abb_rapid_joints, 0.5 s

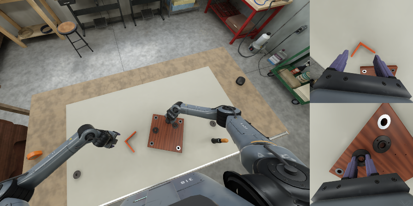R joints 35 33 -82 74 -51 -34 1, 361 -199 75, 0 0 -100, -91 -42 0, 26. L joints 41 53 -78 111 -71 -35 8, 322 250 230, 0 0 -100, 77 -64 0, 76. Torso joints 676. Base. Camera 213 -17 1023, 35 -11 -93, -30 -95 0
T_ROB_R: MoveAbsJ [35.4,32.6,-82.3,74.5,-50.5,-34.4,1.3], vmax, fine, tool0;
T_ROB_R: g_MoveTo 26.5;
T_ROB_L: MoveAbsJ [41.4,53.3,-77.6,110.8,-71.5,-35.0,8.4], vmax, fine, tool0;
T_ROB_L: g_MoveTo 75.6;
Set_torso [676.3];
Set_base [0.0,0.0,0.0];

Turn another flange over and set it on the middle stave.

T_ROB_R: MoveAbsJ [35.5,30.7,-83.1,71.1,-49.4,-33.8,-0.9], vmax, fine, tool0;
T_ROB_R: g_MoveTo 22.6;
Set_base [0.2,-0.1,0.0];
